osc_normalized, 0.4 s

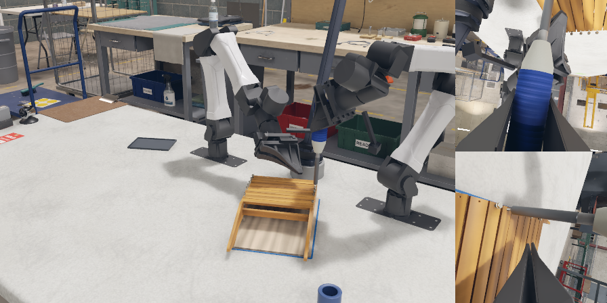R 188 85 107, 52 68 -51, 17 50 85, 3. L 166 122 224, -8 -87 -49, 99 -10 3, 37. Camera 1151 657 618, -71 -59 -38, -64 77 -2

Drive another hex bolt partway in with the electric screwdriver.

[0.000, 0.000, 0.000, 0.000, 0.000, 0.000, 0.93, -0.007, -0.009, 0.001, 0.000, -0.002, -0.017, 0.28]
